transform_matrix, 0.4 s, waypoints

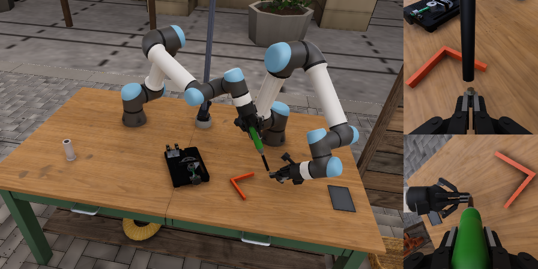R 417 295 272, 22 45 -87, -37 -78 -50, 33. L 470 411 98, -34 -71 -62, -90 43 0, 4. Camera 1505 226 1048, -79 -12 -60, -18 98 3
right matrix: 0.904 -0.369 0.217 0.417 -0.428 -0.783 0.451 0.295 0.004 -0.500 -0.866 0.272; gripper: 0.033
left matrix: -0.264 -0.904 -0.336 0.470 -0.565 0.428 -0.706 0.411 0.782 0.003 -0.623 0.098; gripper: 0.004

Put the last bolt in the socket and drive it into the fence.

right matrix: 0.907 -0.361 0.217 0.417 -0.421 -0.784 0.456 0.294 0.006 -0.505 -0.863 0.274; gripper: 0.024
left matrix: -0.264 -0.904 -0.336 0.469 -0.565 0.427 -0.706 0.404 0.782 0.003 -0.623 0.108; gripper: 0.000
